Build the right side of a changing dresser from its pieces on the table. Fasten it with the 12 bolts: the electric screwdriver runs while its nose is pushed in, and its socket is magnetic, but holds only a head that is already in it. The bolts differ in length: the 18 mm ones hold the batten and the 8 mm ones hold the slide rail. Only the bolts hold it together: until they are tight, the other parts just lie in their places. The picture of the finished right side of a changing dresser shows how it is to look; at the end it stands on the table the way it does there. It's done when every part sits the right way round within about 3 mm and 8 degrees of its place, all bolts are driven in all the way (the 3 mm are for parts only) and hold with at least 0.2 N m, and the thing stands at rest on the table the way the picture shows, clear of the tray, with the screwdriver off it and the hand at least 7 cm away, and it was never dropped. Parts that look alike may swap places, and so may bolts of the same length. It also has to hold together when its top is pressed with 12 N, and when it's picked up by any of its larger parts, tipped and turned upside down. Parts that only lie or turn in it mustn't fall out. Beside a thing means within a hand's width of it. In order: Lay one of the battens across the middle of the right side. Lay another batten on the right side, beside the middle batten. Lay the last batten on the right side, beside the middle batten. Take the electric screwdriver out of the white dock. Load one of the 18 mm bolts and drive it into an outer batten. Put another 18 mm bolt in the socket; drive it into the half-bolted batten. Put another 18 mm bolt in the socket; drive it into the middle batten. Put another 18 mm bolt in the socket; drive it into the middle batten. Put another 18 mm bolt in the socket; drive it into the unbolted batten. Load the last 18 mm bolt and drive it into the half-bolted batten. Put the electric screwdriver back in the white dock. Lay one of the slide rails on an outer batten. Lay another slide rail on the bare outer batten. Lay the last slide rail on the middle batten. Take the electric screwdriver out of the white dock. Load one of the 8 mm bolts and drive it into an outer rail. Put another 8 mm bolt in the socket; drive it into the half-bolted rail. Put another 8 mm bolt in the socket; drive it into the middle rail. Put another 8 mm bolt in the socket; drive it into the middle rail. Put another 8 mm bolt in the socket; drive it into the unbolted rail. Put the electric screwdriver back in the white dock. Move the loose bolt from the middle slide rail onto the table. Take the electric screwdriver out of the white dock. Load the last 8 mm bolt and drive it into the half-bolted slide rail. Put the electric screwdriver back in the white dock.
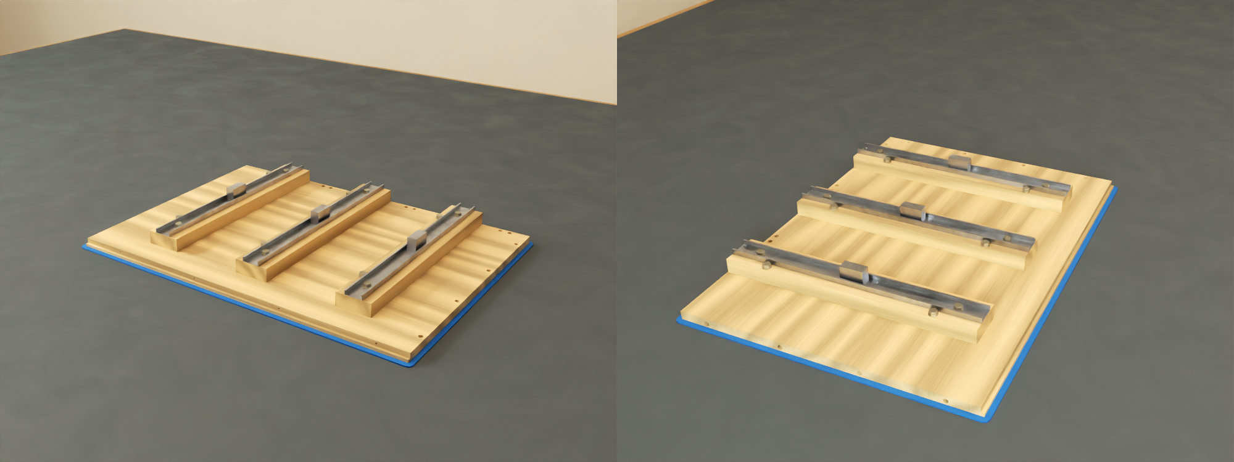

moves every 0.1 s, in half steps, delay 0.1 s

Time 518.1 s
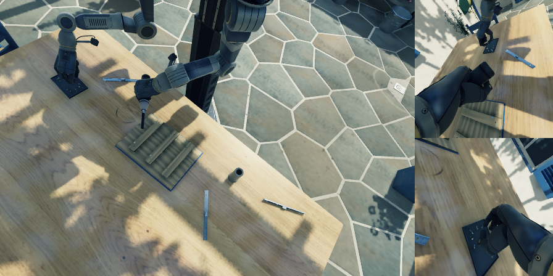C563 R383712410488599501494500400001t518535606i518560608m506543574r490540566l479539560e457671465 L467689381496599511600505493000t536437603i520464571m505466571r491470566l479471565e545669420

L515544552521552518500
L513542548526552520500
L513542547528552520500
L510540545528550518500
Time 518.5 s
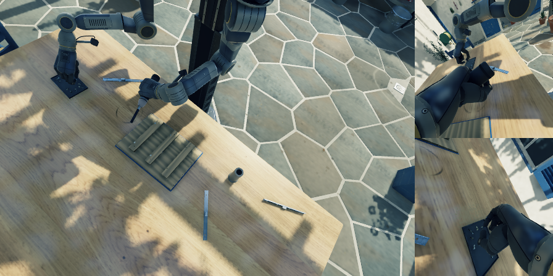C563 R383712410488599501494500400001t518535606i518560608m506543574r490540566l479539560e457671465 L469701395490595530585524454000t536437603i520464571m505466570r491470566l479471565e545669422

L507540542523544517500
L508534533517532513500m501492486
L507524525511520507500
L505512515506510504500
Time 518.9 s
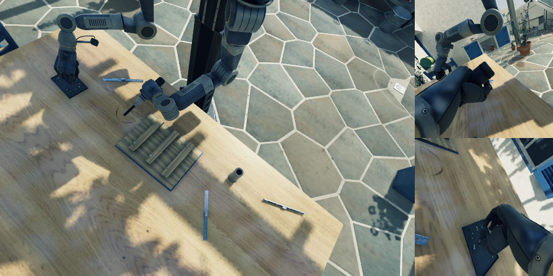C563 R383712410488599501494500400001t518535606i518560608m506543574r490540566l479539560e457671465 L471709405492587549565541436000t536437603i520465570m506466571r491470566l479471565e547671410

hold
hold
L502498499498500501500
hold
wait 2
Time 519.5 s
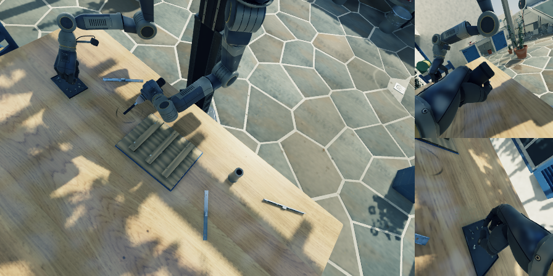C563 R383712410488599501494500400001t518535606i518560608m506543574r490540566l479539560e457671465 L471710406492586550563543435000t536437603i520465571m506466571r491470566l479471565e547671408

Li502491486m500492486
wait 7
Li501491486
hold
hold
hold
hold
hold
Li501491487l500488483
hold
Lr498489489
hold
Lm500492486
hold
hold
Ll499488482
hold
hold
hold
hold
Lr499488489
hold
hold
hold
Li502491487
hold
hold
hold
hold
hold
Li501491487
Ll498488482
hold
hold
Lr499488490
hold
hold
Ll499488482
hold
hold
Ll500488482
hold
hold
hold
R503500501
R503512501500498500500 Lr498489489
R503526501501496502500
R500540500501494502500
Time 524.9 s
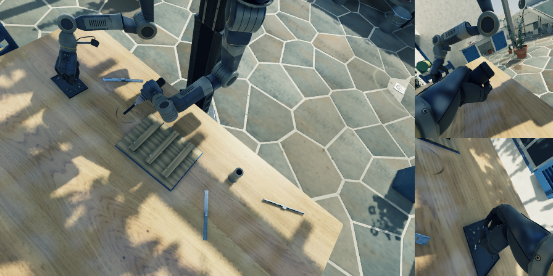C563 R383714410488599501495500400001t518535606i518560608m506543574r490540566l479539560e457671465 L471710406492586550563543435000t536437603i520464571m505466571r491470566l479471565e547671408

R500550500500492500500 Lm500491487
R500544500 Ll499488482
R503532501
R503520501 L503496501
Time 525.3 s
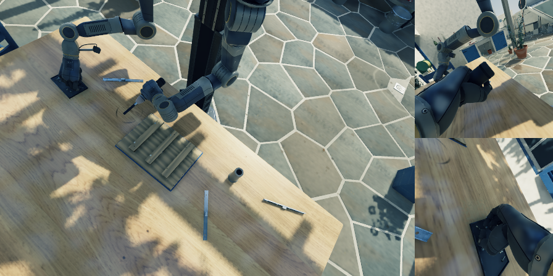C563 R383724410488599500499500400001t518535606i518560608m506543574r490540566l479539560e456671465 L471710406492586550563543435000t536437603i520464571m505466571r491470566l479471565e547671408

R503514501
R501510502
R501508502 Lr499488489
hold
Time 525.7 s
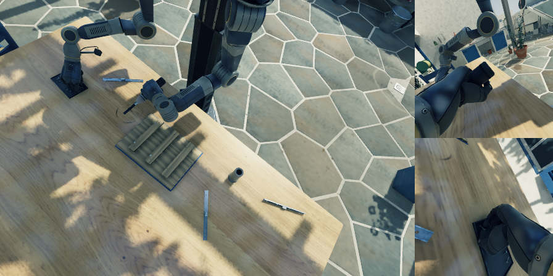C563 R383726410487599500499500400001t518535606i518559607m506543574r490540566l479539560e456671465 L471710406492586550563543435000t536437603i520464571m505466571r491470566l479471565e547671408

Lm500492486
hold
Ri500500501
hold
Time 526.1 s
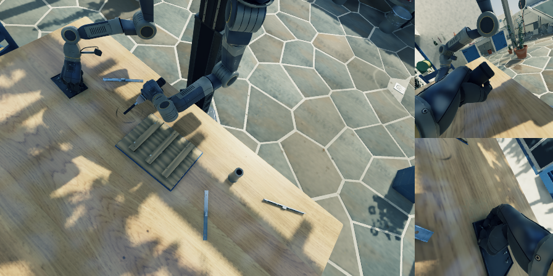C563 R383726410487599499499499400001t518535606i518559607m506543574r490540566l479539560e456671465 L471710406492586550563543435000t536437603i520464571m505466571r491470566l479471565e547671408

Rt500504501i500496501
hold
Ri500495500
Rt500502500i501495500
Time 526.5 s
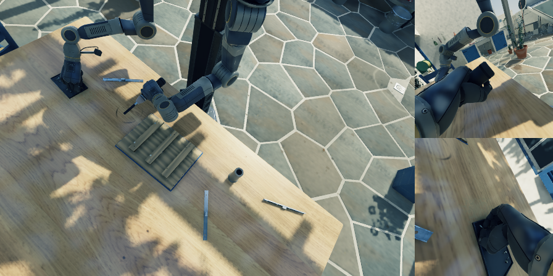C563 R383726410487599499499499400000t518538607i519556608m506543574r490540566l479539560e456671465 L471710406492586550563543435000t536437603i520464571m505466571r491470566l479471565e547671408

Rt500503499i501496500
Rt500503500i501496501
Rt500500499i499500500
Rt500502498i500498498m500500498r500500498l500500498
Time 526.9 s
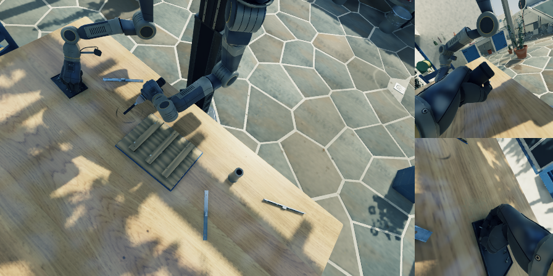C563 R382726410487599500498499400000t518540607i519553608m506543574r490540566l479539560e456671465 L471710406492586550563543435000t536437603i520464571m505466571r491470566l479471565e547671408

Rm500500497r500500497
Ri500497499m500500497l501500497
Rm500500497r500500497
Rm500500497r500500497l501501498
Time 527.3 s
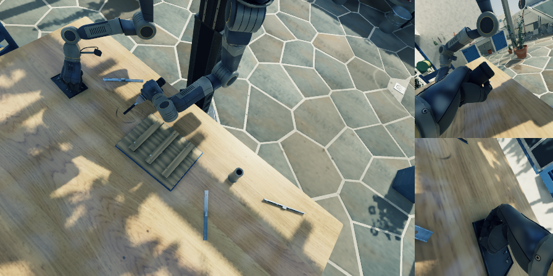C563 R383727410487599500499500400000t518540605i519553607m506543571r490540563l479539557e456671465 L471710406492586550563543435000t536437603i520464571m505466571r491470566l479471565e547671408

R503502503m500500497l500500498
R503498503m500500497r500500497l500500498
R503492503m500500497r500501498l500500498 Lm501492486
R501486502r500501498
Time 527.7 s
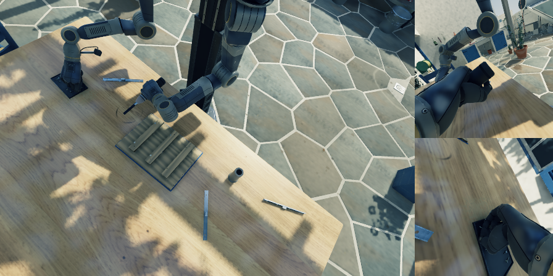C563 R383726410488599500499500400000t518540606i519553607m506543568r490540560l479540554e456671465 L471710406492586550563543435000t536437603i520464571m505466571r491470566l479471565e547671408

R503482501m500501498l500501499
R503480501r499501499l500501499
R502486499 Lm500492486
hold
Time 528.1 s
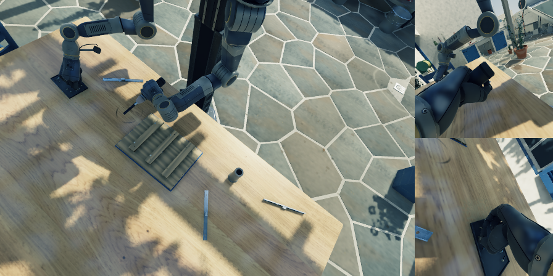C563 R383723410487599500499500400000t518540606i519553607m506544565r490541558l479541553e457671465 L471710406492586550563543435000t536437603i520464571m506466571r491470566l479471565e547671408

Ri501497498
hold
hold
R503496501 L502496499496500501500
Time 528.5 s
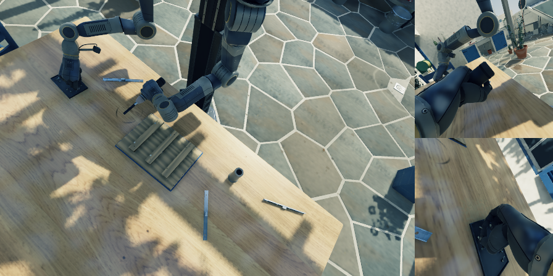C563 R383723410488599500499500400000t518540606i519553607m506544565r490542558l478541553e456671465 L471710406492586550563543435000t536437603i520464571m506466571r491470566l479471565e547671408

R504490501500508500500 L502490493492500501500
R506482500500520500500 L503482484485500499500
R511474496500538500500 L505470473471500496500
R518468491501554502500 L506460464457500494500
